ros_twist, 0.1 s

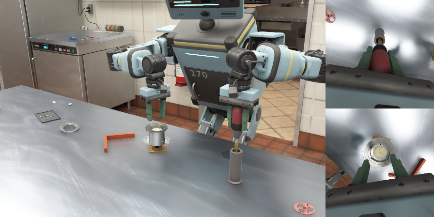R 505 -2 145, 0 0 -100, 96 -28 0, 50. L 544 363 205, 0 0 -100, 0 -100 0, 36. Base. Camera 1468 798 630, -74 -58 -34, -61 79 -3

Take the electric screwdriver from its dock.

right_twist: {linear: {x: 0.000, y: 0.000, z: 0.000}, angular: {x: 0.00, y: 0.00, z: 0.00}}
right_gripper: {position: 0.050}
left_twist: {linear: {x: 0.000, y: 0.002, z: 0.159}, angular: {x: 0.00, y: 0.00, z: 0.00}}
left_gripper: {position: 0.026}
cmd_vel: {linear: {x: 0.000, y: 0.000}, angular: {z: 0.00}}
